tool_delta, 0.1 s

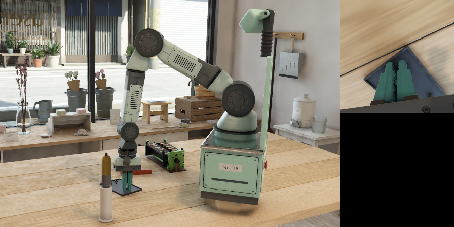R -145 602 1565, 0 100 0, -97 0 -25, 8. Camera 623, 1 20 98, 100 -3 0

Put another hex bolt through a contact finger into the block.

R500500498500500500498
